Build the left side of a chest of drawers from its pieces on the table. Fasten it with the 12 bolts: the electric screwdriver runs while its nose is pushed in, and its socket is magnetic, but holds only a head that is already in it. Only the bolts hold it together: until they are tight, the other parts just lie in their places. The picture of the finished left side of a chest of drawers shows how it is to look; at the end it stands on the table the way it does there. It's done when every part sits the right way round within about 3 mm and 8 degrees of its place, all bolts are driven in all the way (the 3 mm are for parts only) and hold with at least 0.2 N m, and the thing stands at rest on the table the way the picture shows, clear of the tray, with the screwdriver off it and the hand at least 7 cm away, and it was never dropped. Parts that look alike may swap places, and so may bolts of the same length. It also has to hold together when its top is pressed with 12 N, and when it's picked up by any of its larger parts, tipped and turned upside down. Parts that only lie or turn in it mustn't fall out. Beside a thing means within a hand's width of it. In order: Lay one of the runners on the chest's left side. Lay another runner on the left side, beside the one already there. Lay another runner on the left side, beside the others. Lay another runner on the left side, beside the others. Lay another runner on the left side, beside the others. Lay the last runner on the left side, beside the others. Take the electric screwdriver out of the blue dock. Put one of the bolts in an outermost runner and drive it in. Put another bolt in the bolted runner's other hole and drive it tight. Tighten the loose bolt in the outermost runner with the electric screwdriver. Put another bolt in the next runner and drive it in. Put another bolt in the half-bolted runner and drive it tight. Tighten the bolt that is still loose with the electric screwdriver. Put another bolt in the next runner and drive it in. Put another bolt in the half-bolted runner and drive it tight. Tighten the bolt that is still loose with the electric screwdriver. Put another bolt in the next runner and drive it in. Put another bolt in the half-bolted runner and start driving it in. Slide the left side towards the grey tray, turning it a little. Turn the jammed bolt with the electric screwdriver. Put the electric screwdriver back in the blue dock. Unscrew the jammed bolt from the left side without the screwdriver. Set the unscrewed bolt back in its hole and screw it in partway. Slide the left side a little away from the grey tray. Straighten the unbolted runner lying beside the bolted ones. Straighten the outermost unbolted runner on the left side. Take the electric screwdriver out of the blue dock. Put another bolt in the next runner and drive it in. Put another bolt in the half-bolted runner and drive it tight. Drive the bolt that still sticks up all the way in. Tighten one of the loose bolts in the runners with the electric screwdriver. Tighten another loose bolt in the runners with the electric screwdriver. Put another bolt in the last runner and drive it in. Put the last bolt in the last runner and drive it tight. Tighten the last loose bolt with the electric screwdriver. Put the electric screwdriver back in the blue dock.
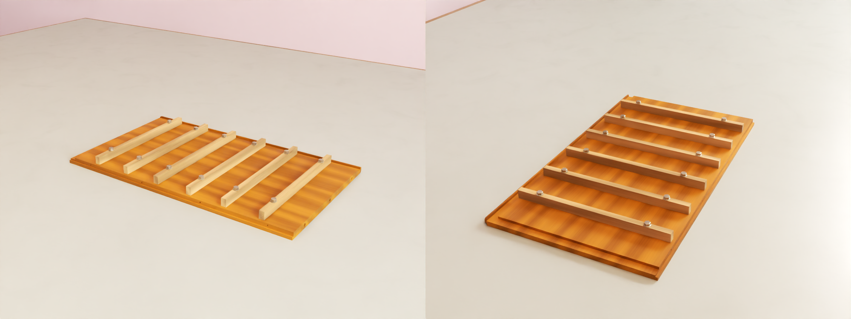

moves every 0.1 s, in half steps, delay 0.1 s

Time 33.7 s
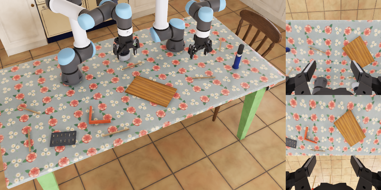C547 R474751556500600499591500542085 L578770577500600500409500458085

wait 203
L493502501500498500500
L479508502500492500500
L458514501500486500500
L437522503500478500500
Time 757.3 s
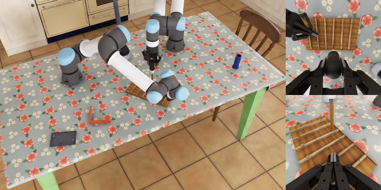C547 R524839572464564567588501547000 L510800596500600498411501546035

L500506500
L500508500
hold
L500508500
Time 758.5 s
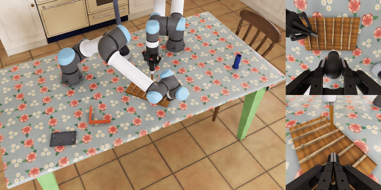C547 R524839572464564567588501547000 L510801596500600498411501545035

hold
hold
L502510501
hold
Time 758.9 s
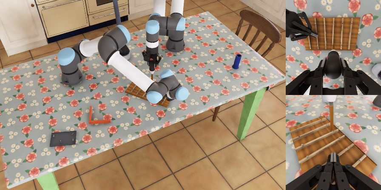C547 R524839572464564567588501547000 L510801596500600498411501545035

L500508500
hold
hold
hold
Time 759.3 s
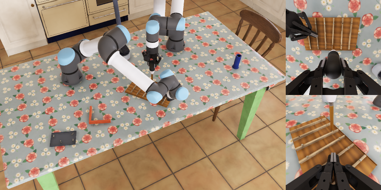C547 R524839572464564567588501547000 L510801596500600498411501545035

L502508501
hold
L500510500
hold
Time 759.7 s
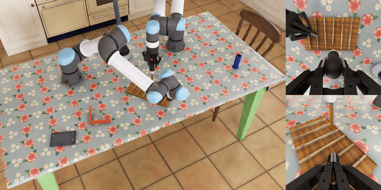C547 R524839572464564567588501547000 L510802597500600498411501545035

L500508500
hold
hold
hold
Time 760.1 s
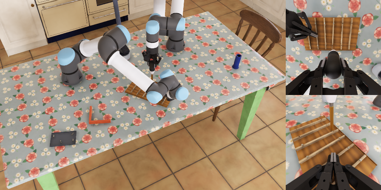C547 R524839572464564567588501547000 L510802596500600498411501545035

L500510500
hold
hold
L502508501
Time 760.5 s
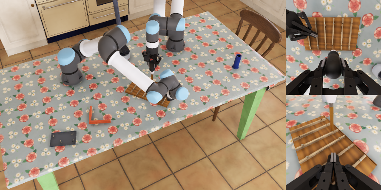C547 R524839572464564567588501547000 L510802596500600498411501545035

hold
hold
L500508500
hold
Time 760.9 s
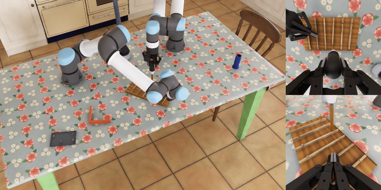C547 R524839572464564567588501547000 L510802597500600498411501545035

L500510500
hold
hold
L500508500
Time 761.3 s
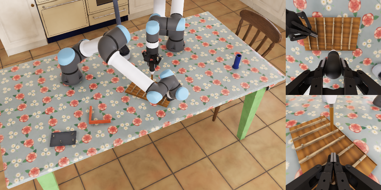C547 R524839572464564567588501547000 L510802596500600498411501545035

hold
hold
L502508501
hold
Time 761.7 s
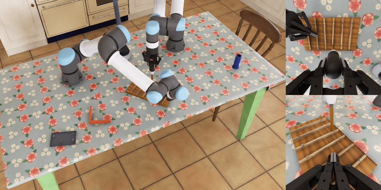C547 R524839572464564567588501547000 L510802596500600498411501545035

L500510500
hold
L500508500
hold
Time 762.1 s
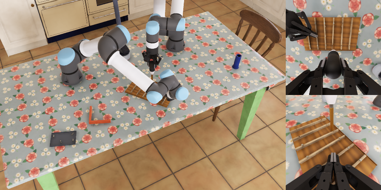C547 R524839572464564567588501547000 L510802596500600498411501545035

hold
hold
L500510500
hold
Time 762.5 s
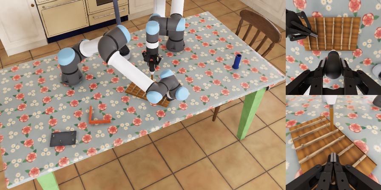C547 R524839572464564567588501547000 L510802596500600498411501545035

hold
L502508501
hold
hold
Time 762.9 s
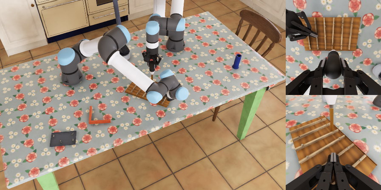C547 R524839572464565567588501547000 L510802596500600498411501545035

L500508500
hold
L500510500
hold
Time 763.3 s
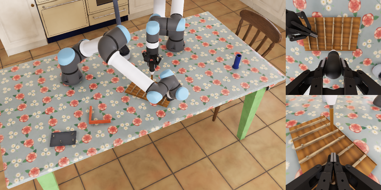C547 R524839572464564567588501547000 L510803596500600498411501545035

L502510501
hold
L503510499
R498512504
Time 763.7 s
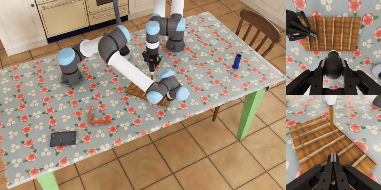C547 R525839572464564567588501547000 L510803596500600498411500545035

hold
R498512504
hold
hold
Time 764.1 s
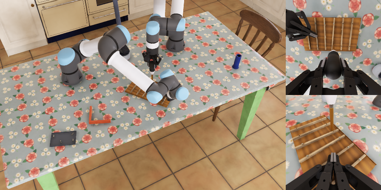C547 R525838572464565567588500547000 L510803596500600498411501545035

hold
R496512505500500500500
hold
L499506502
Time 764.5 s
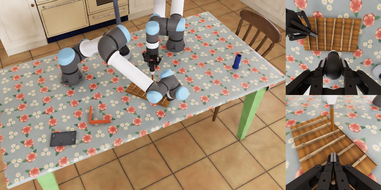C547 R525838572465565567588500547000 L510803596501600498410501545036

hold
hold
hold
hold
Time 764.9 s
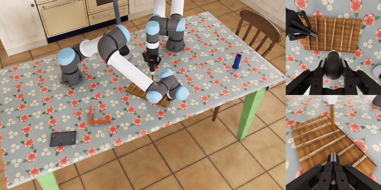C547 R525838572465565567589500546000 L511803596501600498410502544036

hold
hold
hold
hold
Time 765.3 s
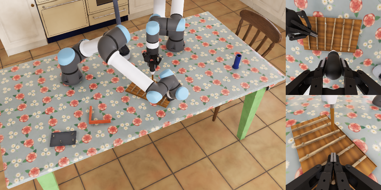C547 R525838572465565567589500546000 L511803596501600498410502544035

hold
hold
hold
hold
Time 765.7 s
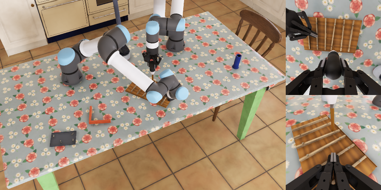C547 R525838571465565567589500546000 L511803596501600497410502544036

hold
hold
hold
hold
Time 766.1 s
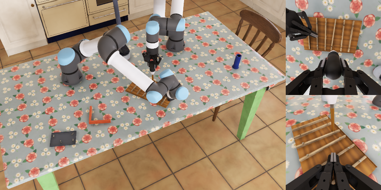C547 R525838571465565567589500546000 L511803596501600497410502544036

hold
hold
hold
hold
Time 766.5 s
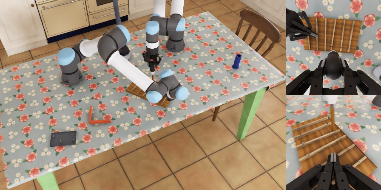C547 R525838571465565567588500547000 L511803596501600497410503544036

hold
hold
hold
hold
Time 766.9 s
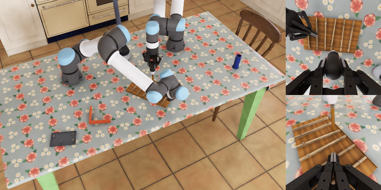C547 R525838571465565567588500547000 L511803596501600498410502544035

hold
hold
hold
hold
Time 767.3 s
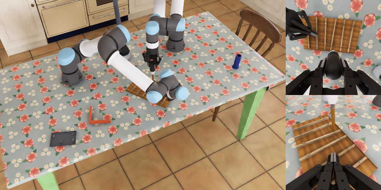C547 R525838571465565567588500547000 L511803596501600498410502544035

hold
hold
hold
hold
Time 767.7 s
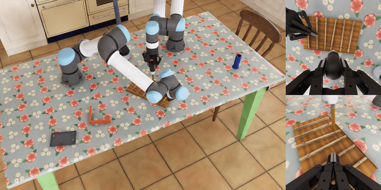C547 R525838571465565567589500547000 L511803596502600497410503544036

hold
hold
hold
hold
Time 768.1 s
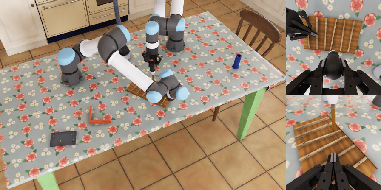C547 R525838571465565567588500547000 L511803596502600497410503544035

hold
hold
hold
hold
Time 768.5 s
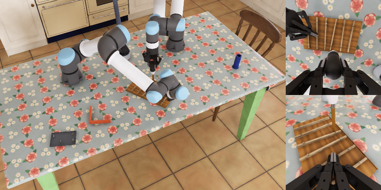C547 R525838571465566567589500547000 L511803596502600497411503545036

L497508503
L497506503
hold
hold
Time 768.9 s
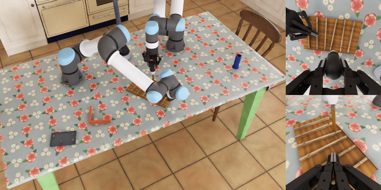C547 R525838571465565567588500547000 L511803596503600497410504544036

hold
hold
L499510502
L497508503
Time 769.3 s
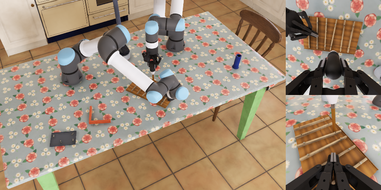C547 R525838571465565567588500547000 L511803596502600497410504544036

hold
hold
hold
hold
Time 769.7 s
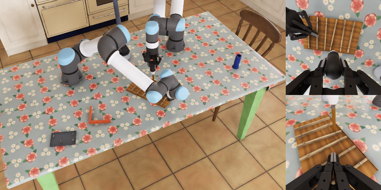C547 R525838571465565567589500547000 L511803596503600497410504544036

hold
L497504503
L497496501
L497488501
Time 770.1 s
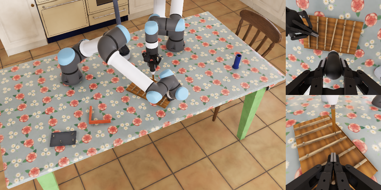C547 R525838572465565567589500546000 L511803596503600497410504544036

L496484500
L495480502
L500488500
hold
